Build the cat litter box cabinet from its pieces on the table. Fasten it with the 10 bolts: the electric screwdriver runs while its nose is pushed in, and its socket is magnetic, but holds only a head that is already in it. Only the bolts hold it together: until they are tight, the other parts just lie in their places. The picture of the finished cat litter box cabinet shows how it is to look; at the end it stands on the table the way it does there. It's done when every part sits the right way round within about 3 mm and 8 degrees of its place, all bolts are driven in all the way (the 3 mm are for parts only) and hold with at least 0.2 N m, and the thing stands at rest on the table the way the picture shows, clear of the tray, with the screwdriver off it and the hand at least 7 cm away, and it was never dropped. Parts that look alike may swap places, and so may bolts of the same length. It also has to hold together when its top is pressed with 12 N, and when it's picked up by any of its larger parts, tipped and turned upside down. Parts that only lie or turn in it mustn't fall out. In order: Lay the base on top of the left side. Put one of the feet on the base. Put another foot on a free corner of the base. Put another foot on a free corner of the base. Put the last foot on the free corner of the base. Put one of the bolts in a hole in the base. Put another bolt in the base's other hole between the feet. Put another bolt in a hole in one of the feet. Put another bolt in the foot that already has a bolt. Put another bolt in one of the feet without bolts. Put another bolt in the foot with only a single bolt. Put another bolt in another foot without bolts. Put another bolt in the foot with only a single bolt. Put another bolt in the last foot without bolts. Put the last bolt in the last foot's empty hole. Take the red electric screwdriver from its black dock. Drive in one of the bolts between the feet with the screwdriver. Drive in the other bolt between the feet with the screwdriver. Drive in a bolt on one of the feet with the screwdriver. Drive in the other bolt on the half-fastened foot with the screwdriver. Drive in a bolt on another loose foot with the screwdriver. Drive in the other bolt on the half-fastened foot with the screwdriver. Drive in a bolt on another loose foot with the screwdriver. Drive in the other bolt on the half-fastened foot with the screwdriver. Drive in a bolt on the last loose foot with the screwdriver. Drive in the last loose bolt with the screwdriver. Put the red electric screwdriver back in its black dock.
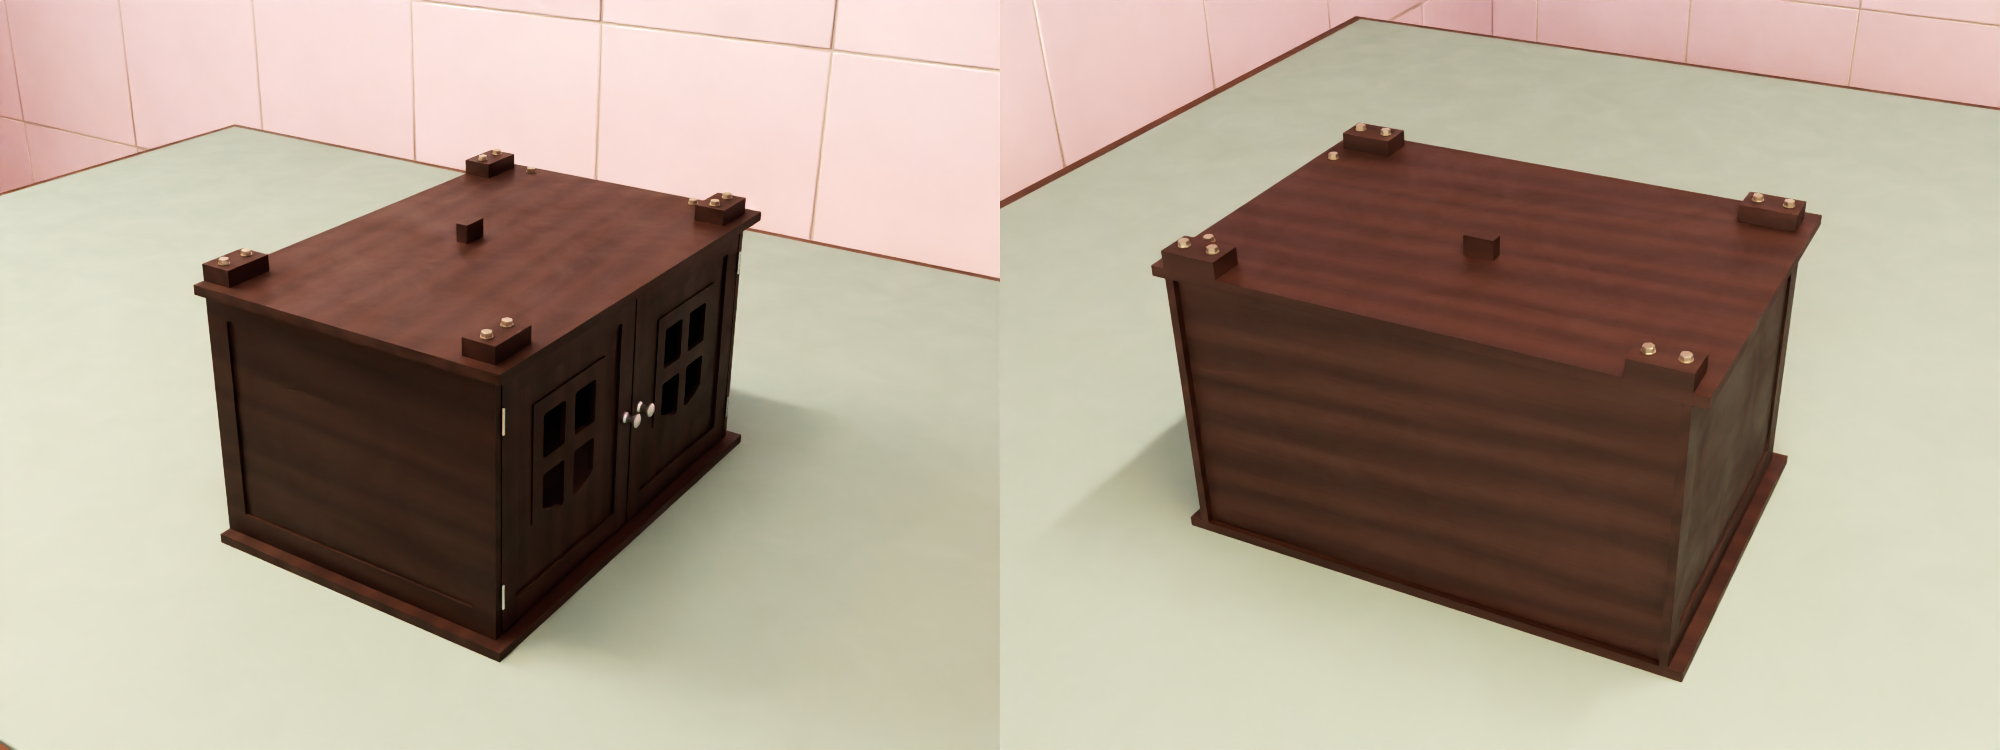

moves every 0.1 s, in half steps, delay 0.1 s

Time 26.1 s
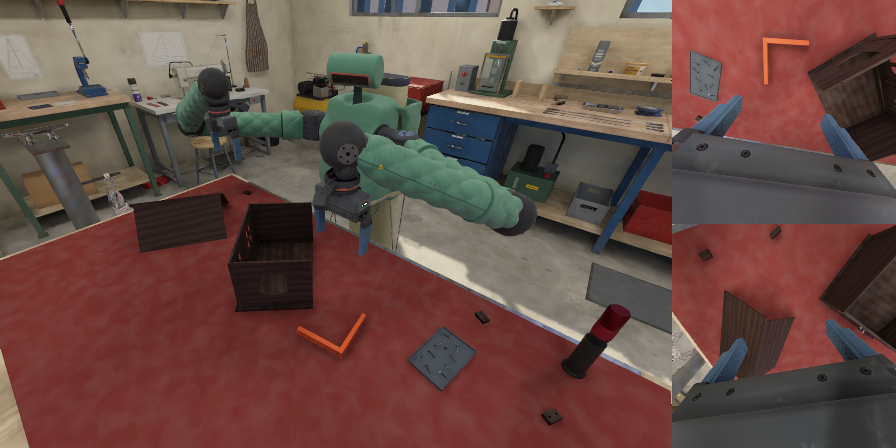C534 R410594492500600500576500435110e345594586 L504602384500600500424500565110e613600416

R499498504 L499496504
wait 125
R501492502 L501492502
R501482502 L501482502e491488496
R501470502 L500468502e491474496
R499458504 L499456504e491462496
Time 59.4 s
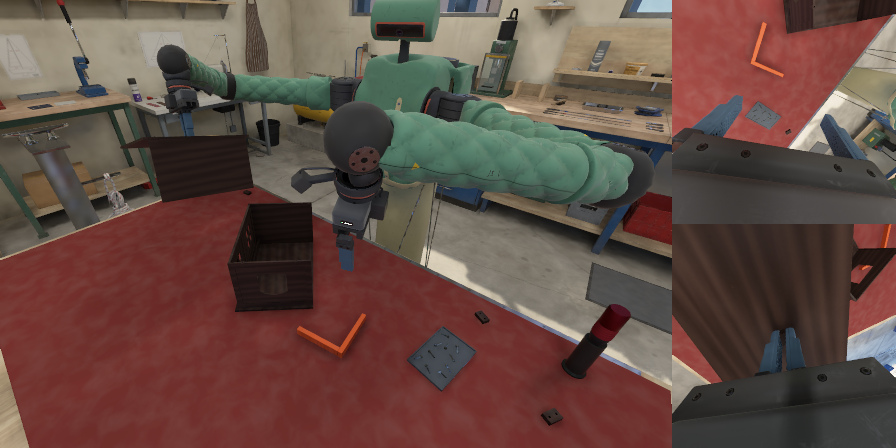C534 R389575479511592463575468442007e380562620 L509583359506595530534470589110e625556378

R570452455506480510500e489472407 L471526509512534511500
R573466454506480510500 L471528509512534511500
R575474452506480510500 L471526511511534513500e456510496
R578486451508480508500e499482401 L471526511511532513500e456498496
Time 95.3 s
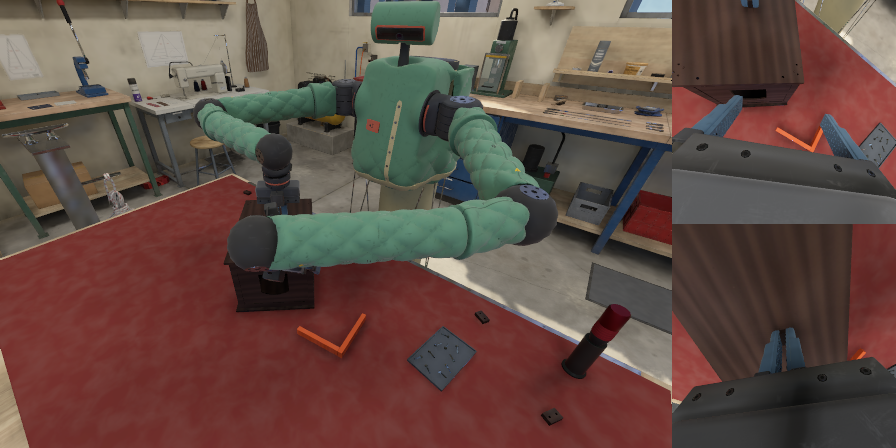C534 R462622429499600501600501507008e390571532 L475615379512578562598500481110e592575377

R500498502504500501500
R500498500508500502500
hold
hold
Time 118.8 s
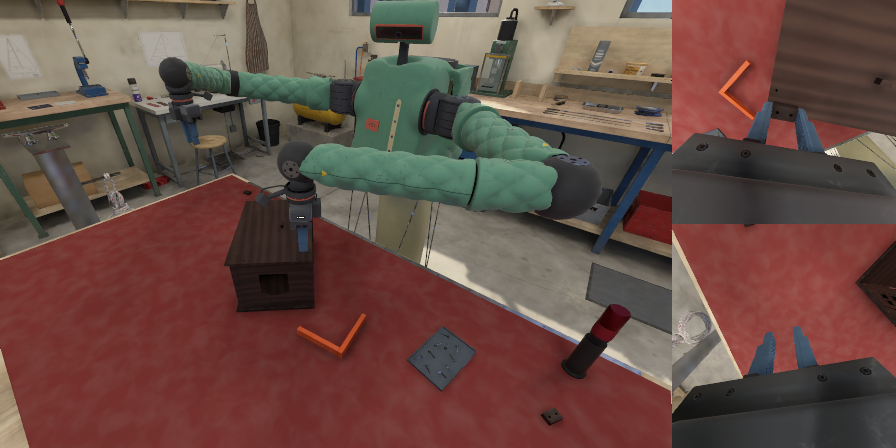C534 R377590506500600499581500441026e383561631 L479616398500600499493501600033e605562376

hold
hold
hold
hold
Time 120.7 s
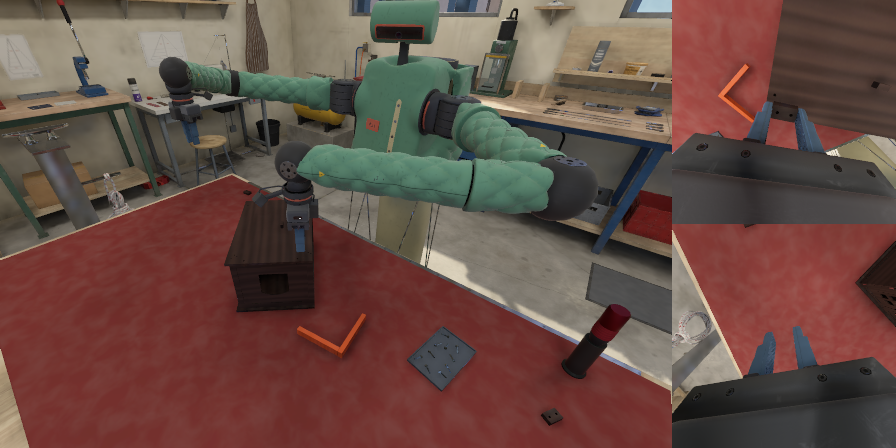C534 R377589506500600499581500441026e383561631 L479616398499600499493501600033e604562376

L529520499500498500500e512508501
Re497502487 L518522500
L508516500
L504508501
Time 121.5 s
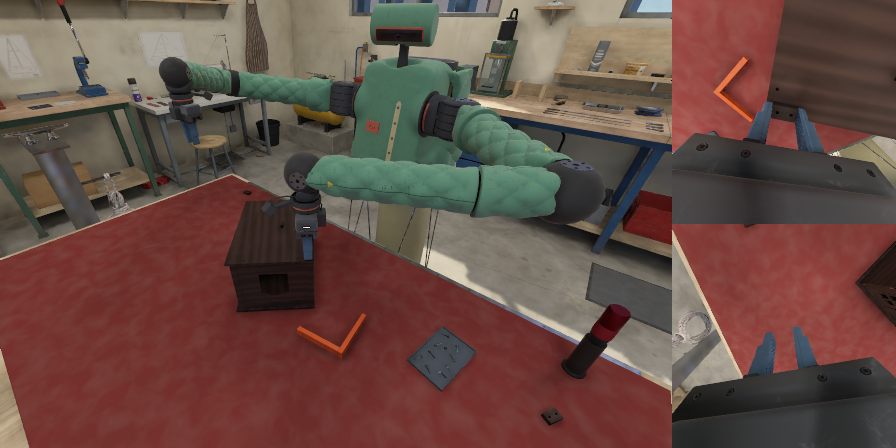C534 R377589506500600499581500441026e383561631 L483622398500600499492501600033e608564376

hold
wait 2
L504502501
hold
hold
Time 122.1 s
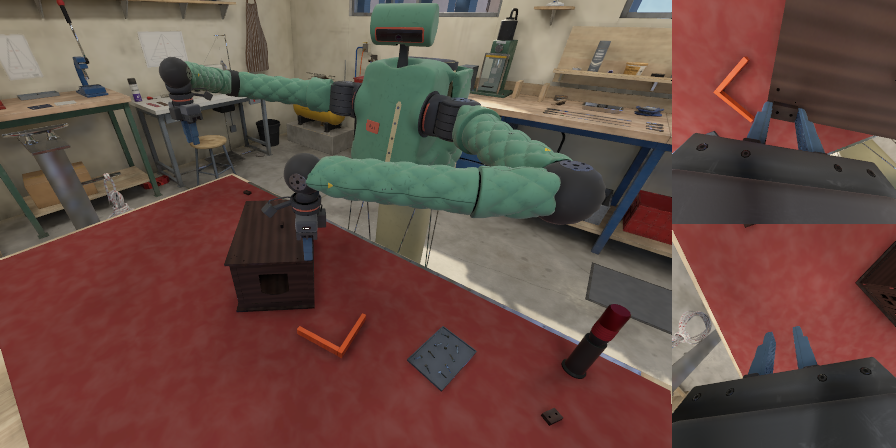C534 R377589506500600499581500441026e383561631 L483623398500600499492501600033e608564376

hold
hold
hold
hold
hold
hold
hold
L502498500500500500500
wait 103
L502498500500500500514
L501498502500500500511
hold
hold
hold
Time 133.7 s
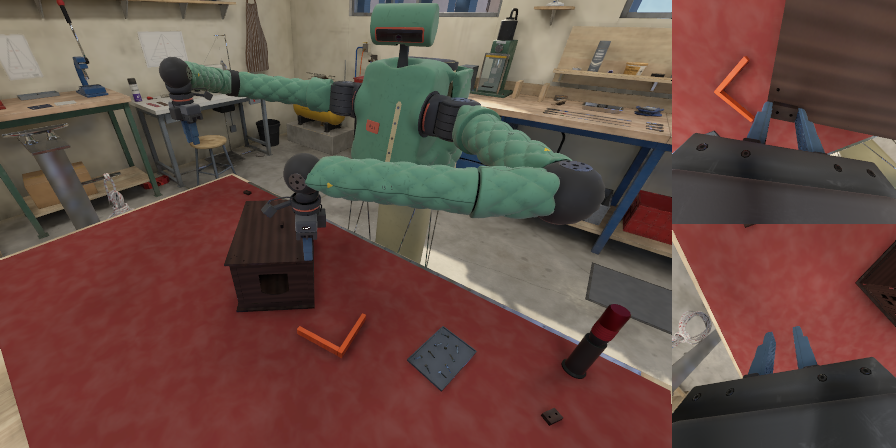C534 R377589506500600499581500441026e383561631 L483623398500600499492501600033e608564376

hold
L504498501
hold
L504492499
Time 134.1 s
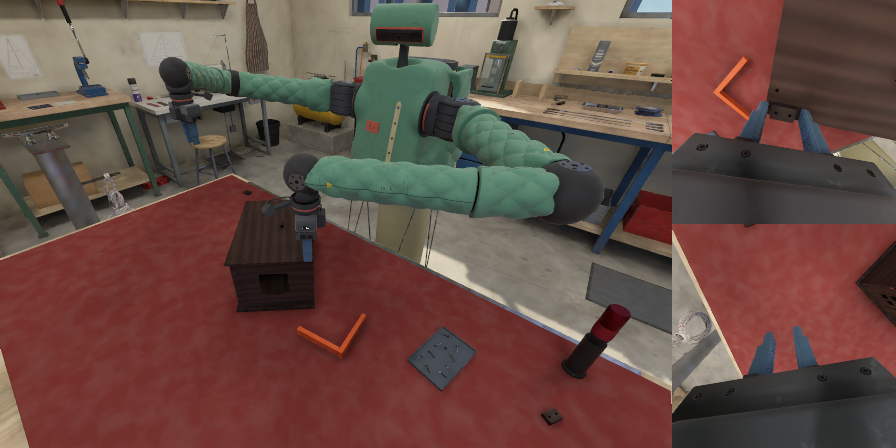C534 R377589507500600499581500441026e383561631 L483623398500600499492501600044e608564376

L502484500
L502476500
L504472501
L504472501
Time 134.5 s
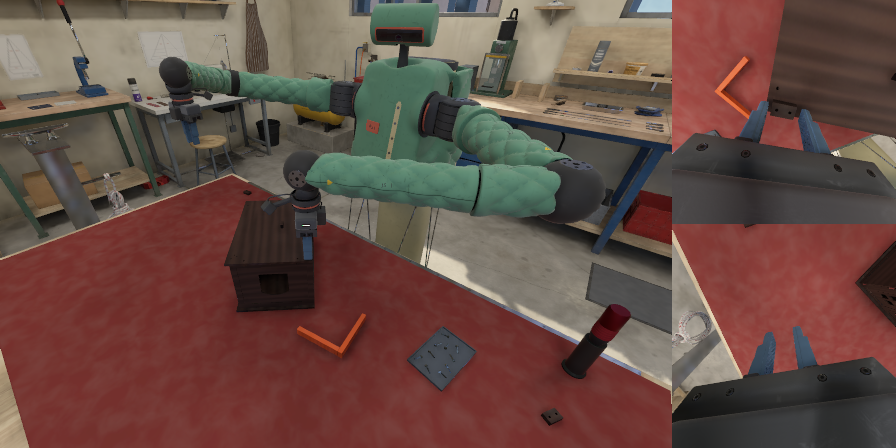C534 R377589506500600499581500441026e383561631 L483620398500600499492501600044e608563376

L502474500
L502480500
L502488500
hold
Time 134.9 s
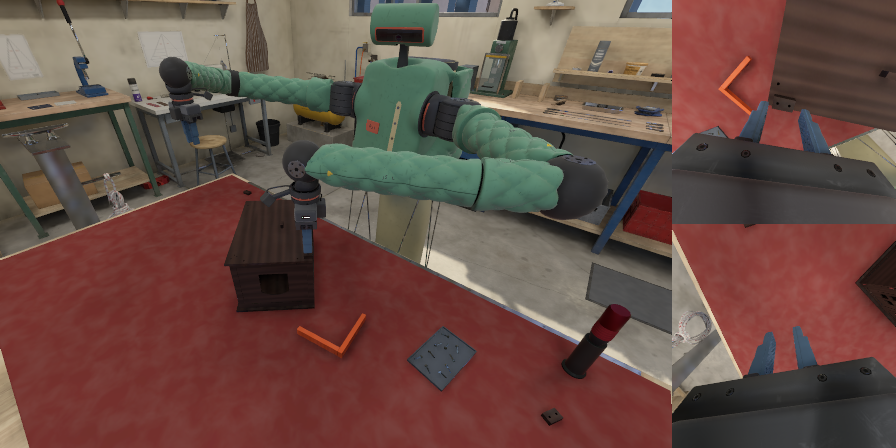C534 R377589506500600499581500441026e383561631 L483616398500600499492501600044e608561377

hold
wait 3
R504498501 Le490498500
Re496492489 L504500501
Re496484491
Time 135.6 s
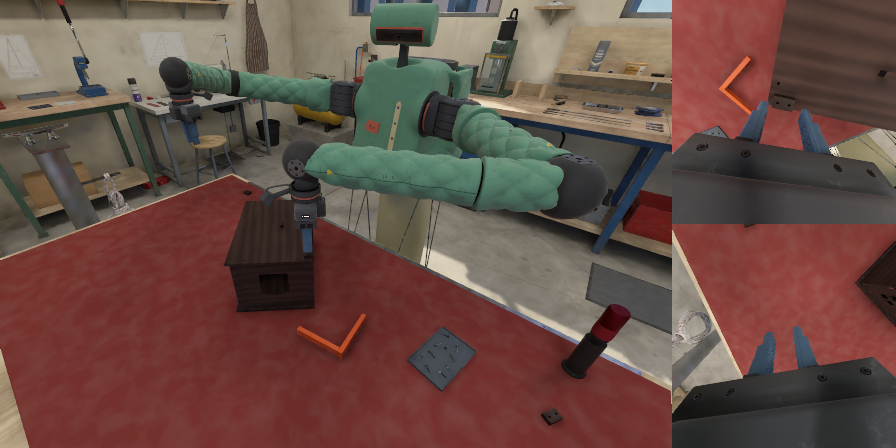C534 R377589506500600499581500441026e383561631 L483615398500600499492501600044e608561377

Re498480491
Re498478491 Le490492500
R502498500e496478491 Le490488500
Re496468491 Le488474499
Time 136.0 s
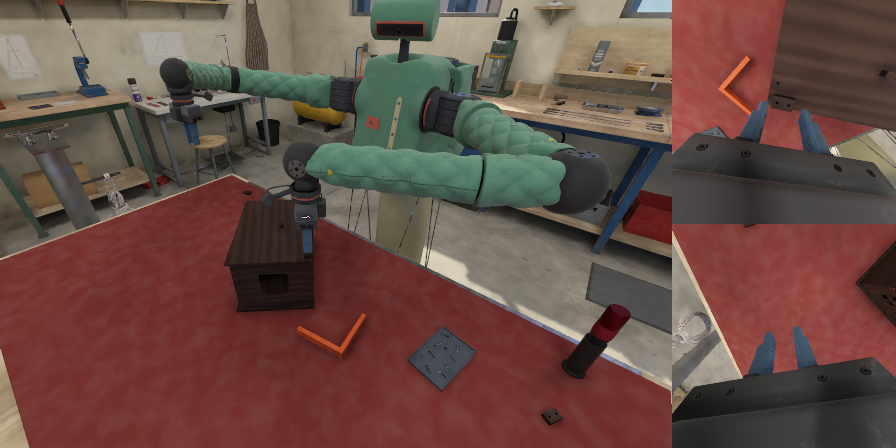C534 R377590507500600499581500441026e383557632 L483616398500600499492501600044e608558377

Re498470493 Le488482499
Re496470491 Le488482499
Re496472491 Le488482499
Re496468491 Le488480499
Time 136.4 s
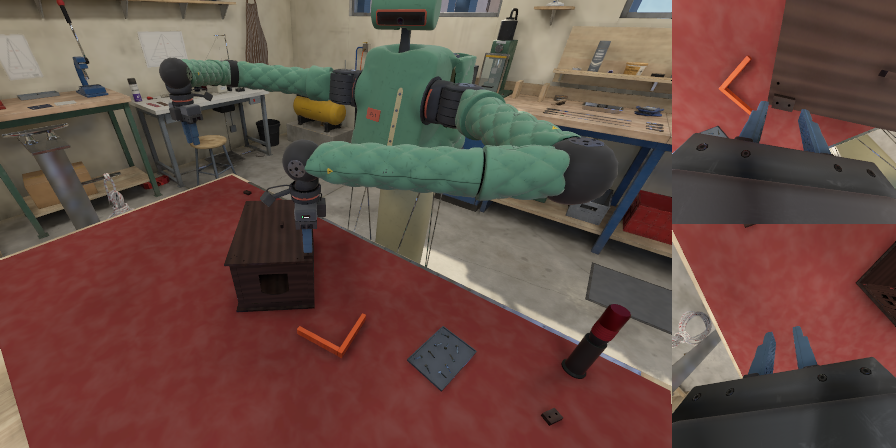C534 R377590507500600499581500441026e384550633 L483616398500600499492501600044e608553376

Re496474489 Le488484499
Re496476489 L502496500
Re496480489
R502492500 Le488490499
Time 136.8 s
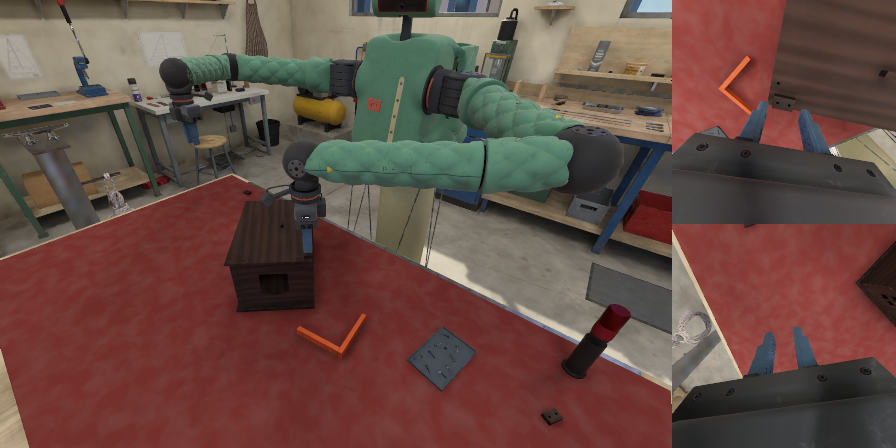C534 R377590506500600499581500441026e384544634 L483616398500600499492501600044e607548376

Re495488486
hold
hold
L504500501
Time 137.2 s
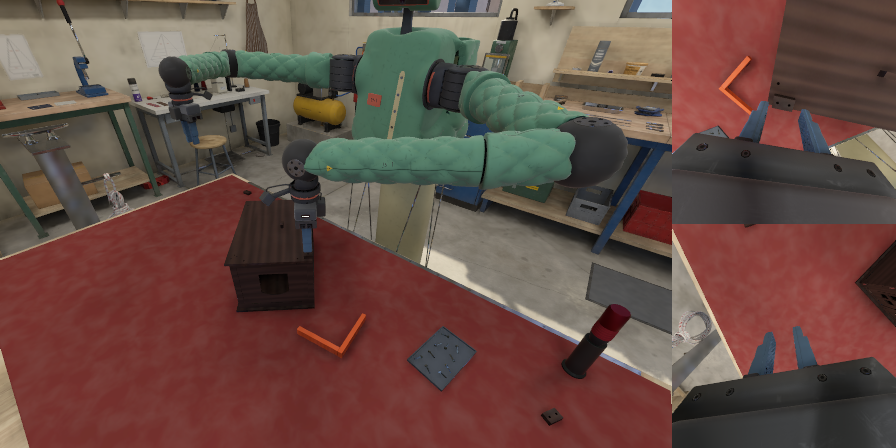C534 R377589506500600499581500441026e384541634 L483615398500600499492501600044e607544376

hold
hold
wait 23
L506498499
L523502489500506500500
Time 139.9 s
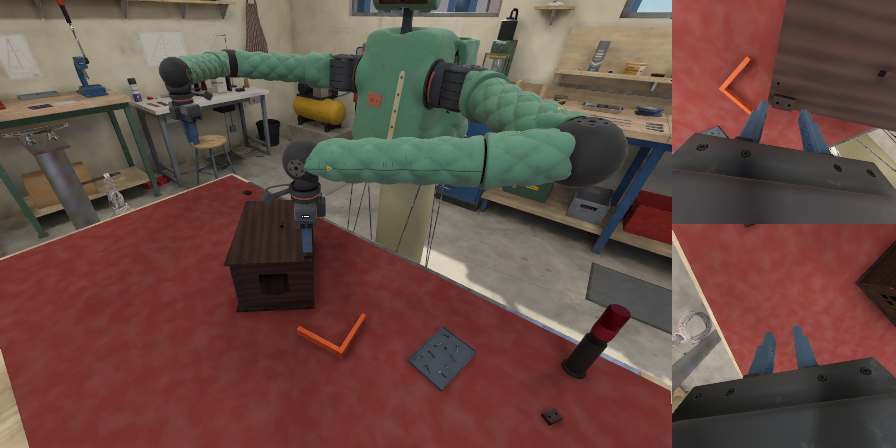C534 R377589506500600499581500441026e384541634 L483615398500600499492501600044e607545376

L545508476500512500500
L569516461500518500500
L583520454500522500500e572508507
L593520448500526500500
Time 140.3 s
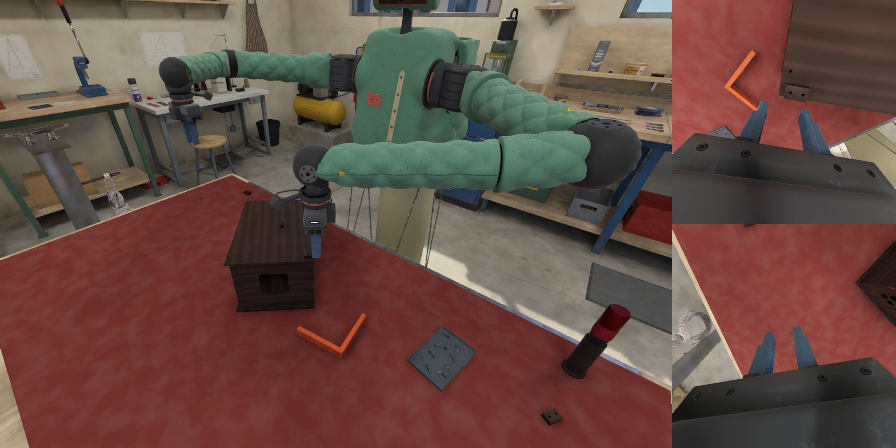C534 R377589506500600499581500441026e384541634 L491617394500600499500501600044e616546377

L594520451500526500504
L595522449500526500500
L591522446500526500500e574506518
Re495500485 L591522446500526500500
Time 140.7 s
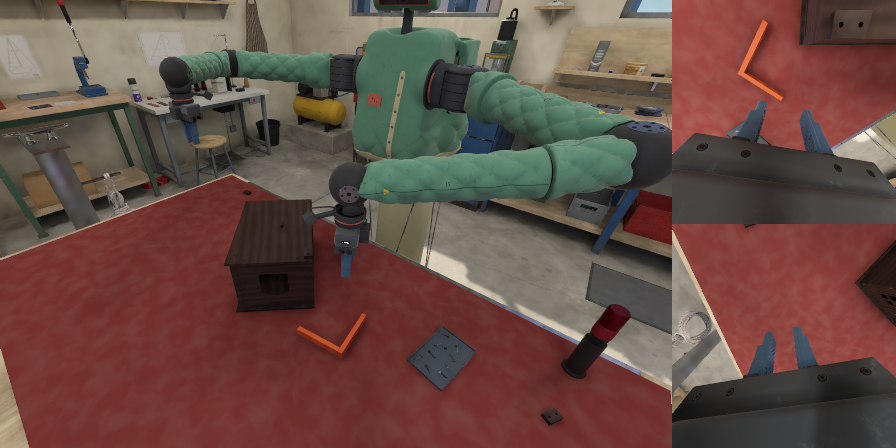C534 R377589507500600499581500441026e384541634 L509622383500600499518501598048e635548380

L591522448500526500500
L595520447500526500500
L597526449500526500500
L595522449500526500500
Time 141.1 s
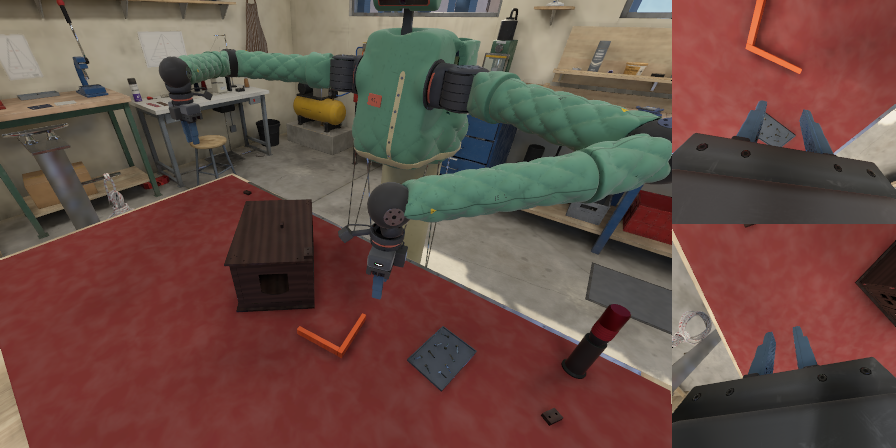C534 R377589506500600499581500441026e384541634 L528628371499600500537501593048e652547385

L592524450500526500500
L593522448500526500500e551502527
Re495502486 L593520448498526500500
L593520448498526500500
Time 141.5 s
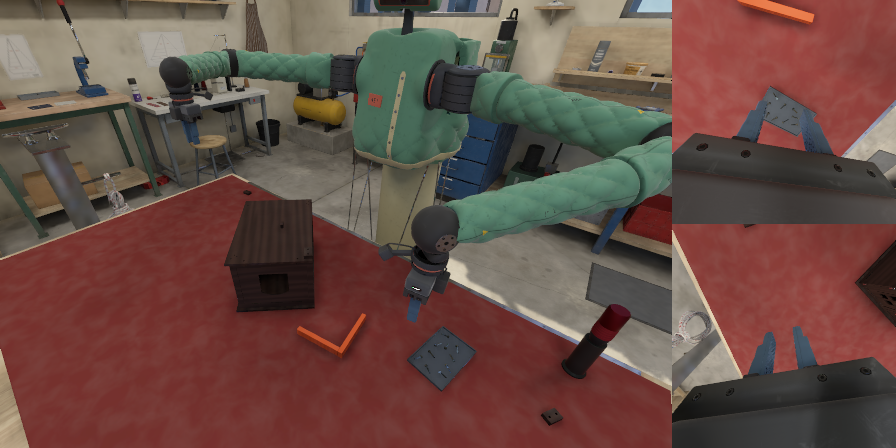C534 R377589506500600499581500441026e384540634 L547633360499600500554500584048e667549392

L595524449500526500500
L593520446500526500500
L593522448498526500500
L593522448498526500500
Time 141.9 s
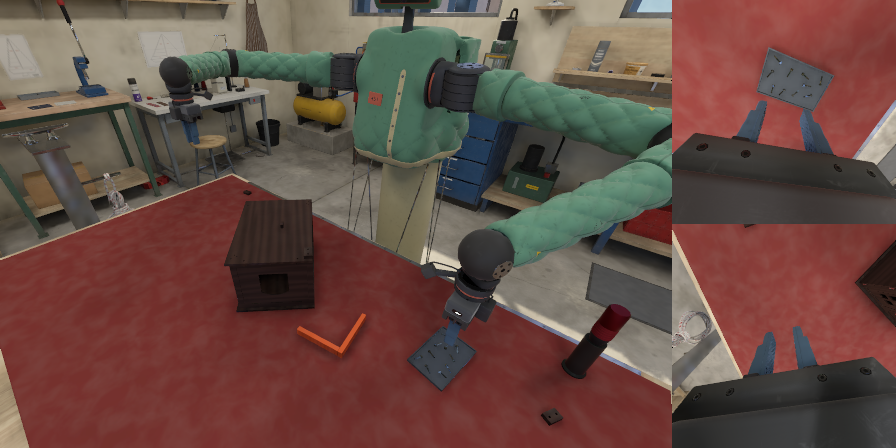C534 R377589506500600499581500441026e384541634 L566638348499600500569501573048e679549399

L592522450500526500500
L590520450500526500500
L594520451500526500500
L592520450498526500500
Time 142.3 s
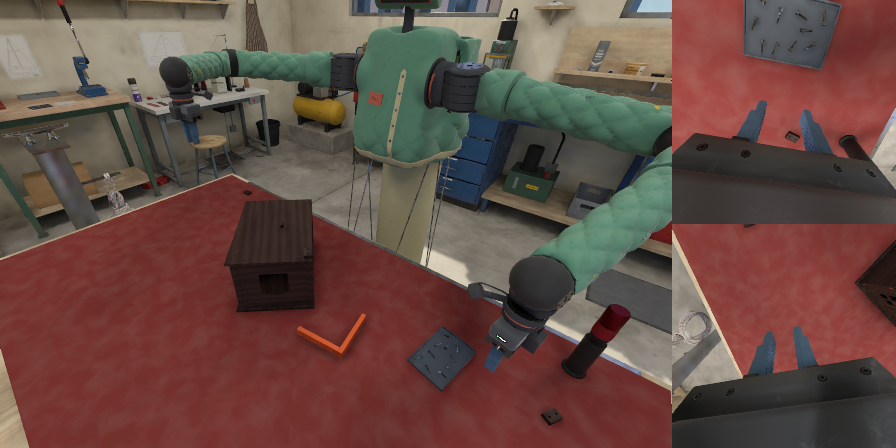C534 R377589506500600499581500441026e384541634 L585643337499600500581501558048e687549404

L593520448498526500500
L584520450498526500500
L576520457500522500500
L557526468500516500500
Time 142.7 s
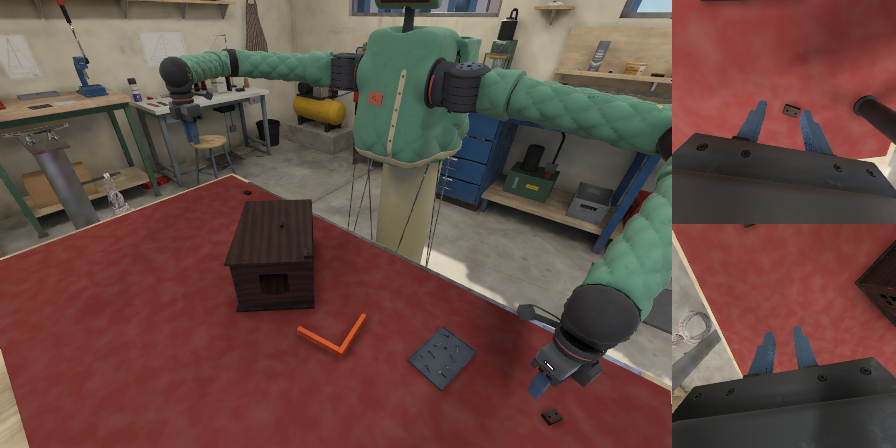C534 R377589506500600499581500441026e384541634 L603648326499600500591501542048e691549408

L535530482499510498500
L516520492499506498500
hold
hold
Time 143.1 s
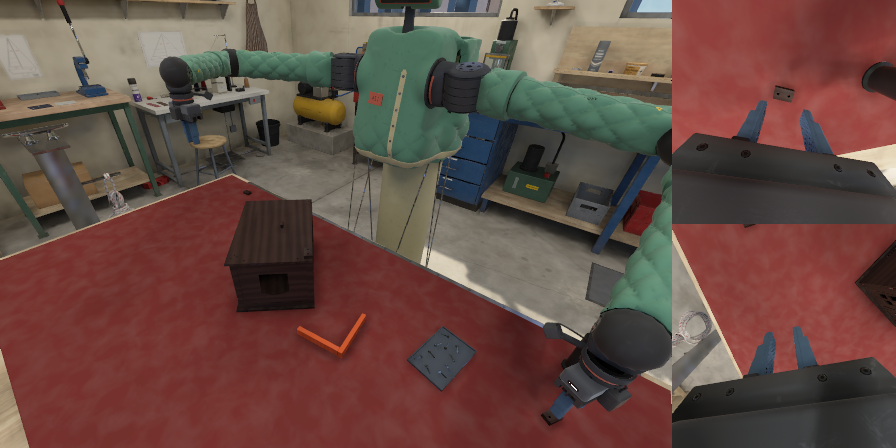C534 R377589506500600499581500441026e384541634 L612654321500600500594500533048e691550408

L499496504
hold
hold
hold
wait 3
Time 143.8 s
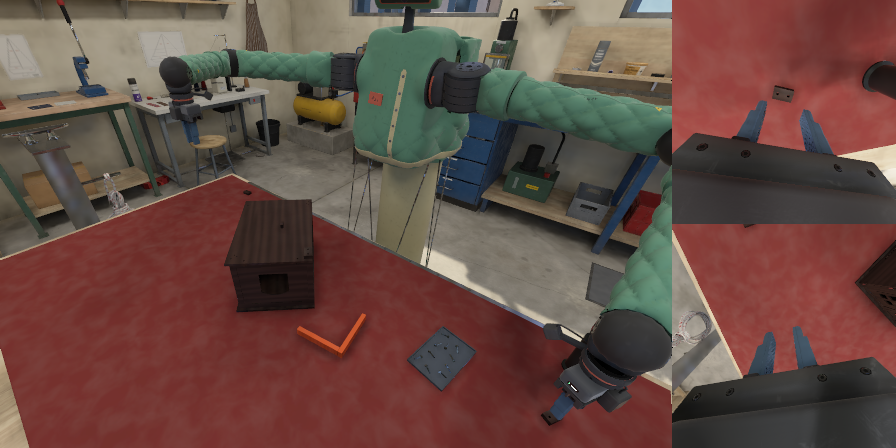C534 R377589506500600499581500441026e384541634 L612654321500600500594500533048e691550408

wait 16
L499500504500500502496
L498516508e485500486
L496534509
L494542507498502500500
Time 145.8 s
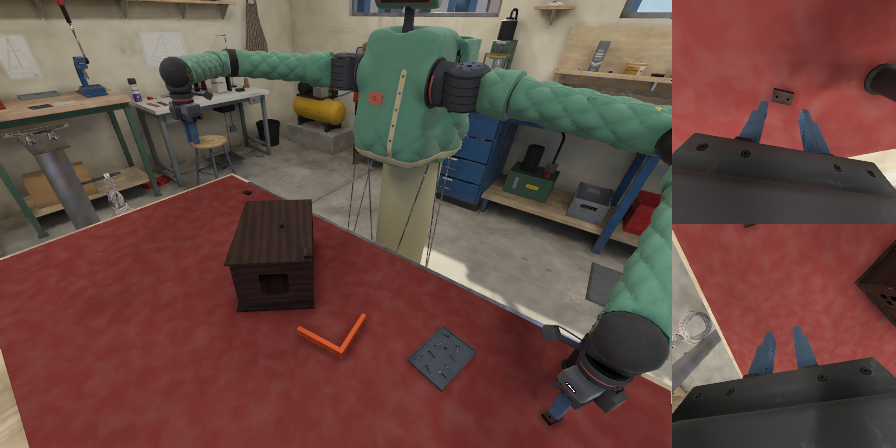C534 R377589506500600499581500441026e384541634 L612657321499600500594501533044e691550408

L496542507
L497532505
L499520506
L501508504
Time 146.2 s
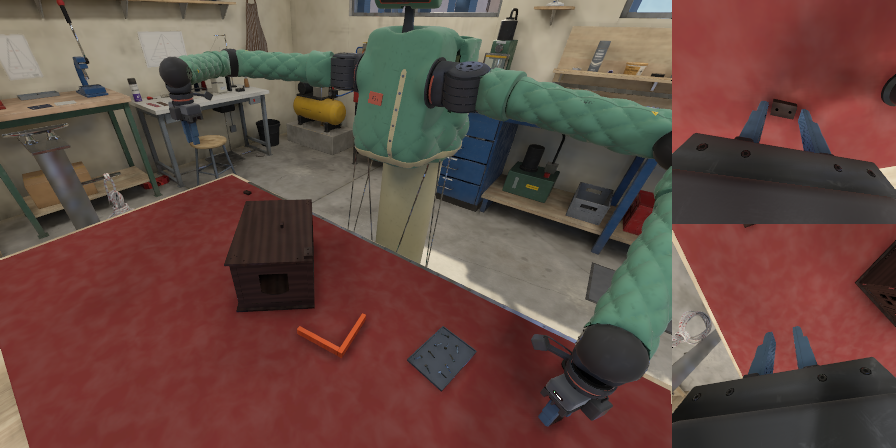C534 R377589506500600499581500441026e384541634 L611666322499600500595501533044e688552406

hold
L500496502500500500460
L500496502500500500460
L500496502500500500460
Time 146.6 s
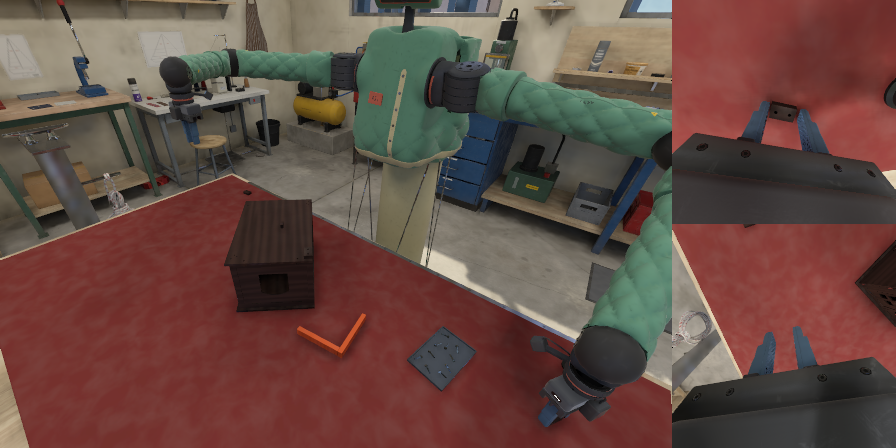C534 R377589506500600499581500441026e384541634 L611667322499600500595501533032e688552406

hold
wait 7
L499490504
L493468504500502500500
L482446508500508500500
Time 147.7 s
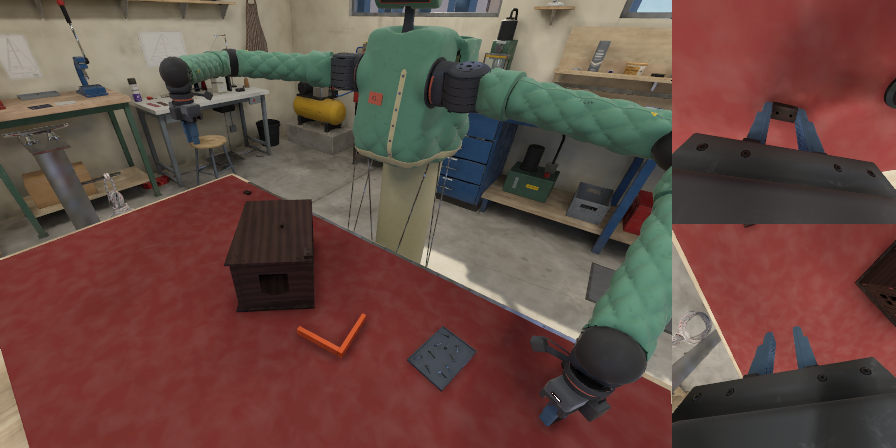C534 R377589506500600499581500441026e384541634 L611666322499600500595501533033e688552406

L456434520500516500500
L433434531500524500500
L417440538500528500500
L411446538500528500500
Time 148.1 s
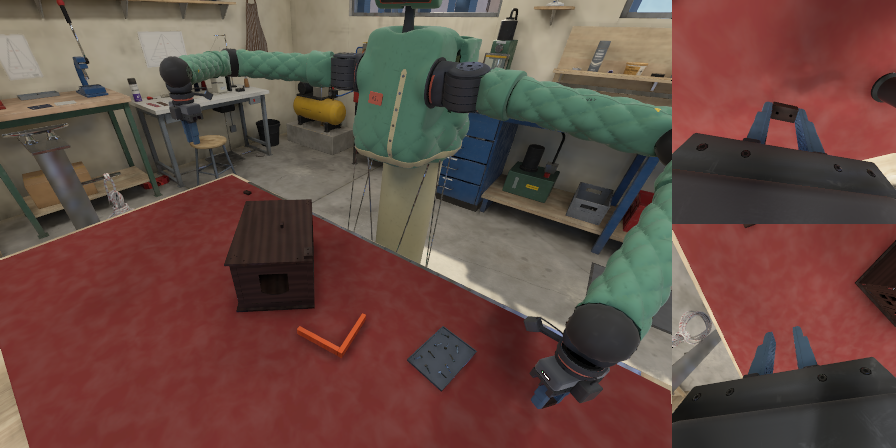C534 R377589506500600499581500441026e384541634 L602655326499600500598501522033e689550406

L408450540500530500500
L411448538500530500500e460496470
L411446538500528500500
L409444538500528500500
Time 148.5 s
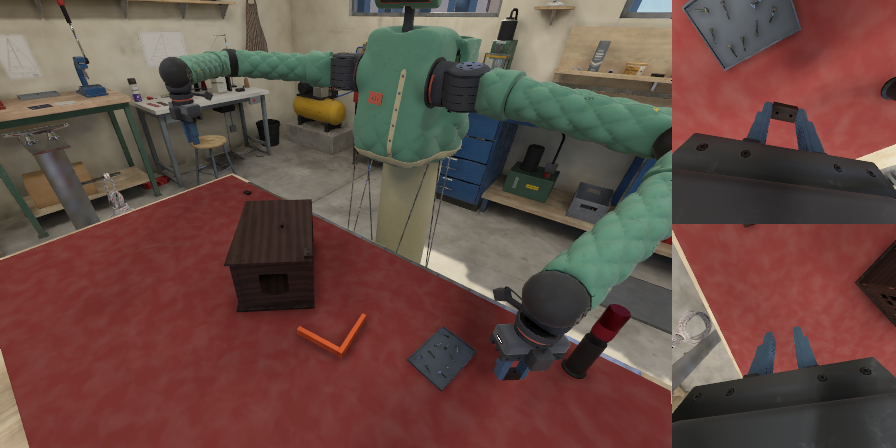C534 R377589506500600499581500441026e384541634 L584644334499600500600501501033e685550403

L410450540500528500500
L408448540500530500500e447496465
Re497508487 L409446538502530500500
L411444538502528500500e439494463
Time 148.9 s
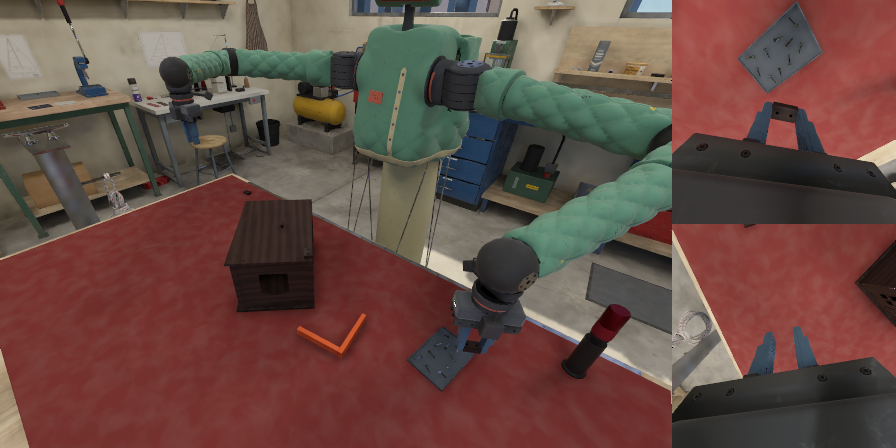C534 R377589506500600499581500441026e384540634 L565634342499600500598501480033e677549397

Re497510487 L412448541500528500500
L409442538500530502500e431482463
Re495510486 L415454539500528500500
L411446538500528500500
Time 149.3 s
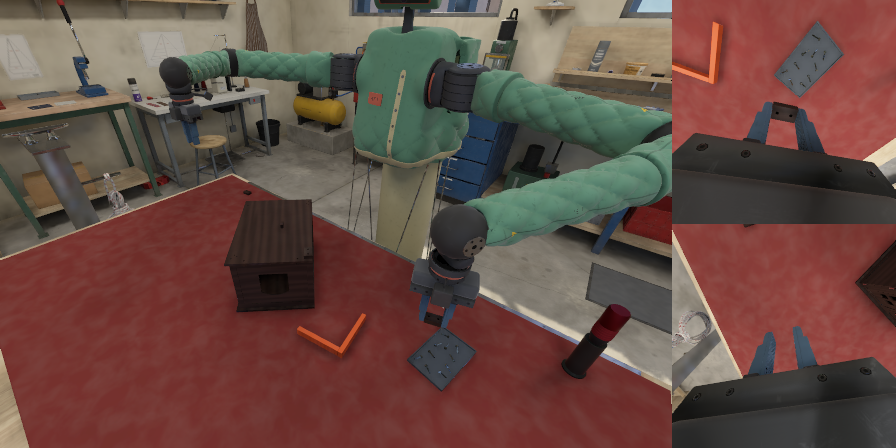C534 R377590506500600500581500441026e384540634 L547624350499600500592501460033e666548391

L412462541500528500500
L406460541500528500500e414492465
Re495502486 L406472541500528500500
L403478543500530502500e403494466
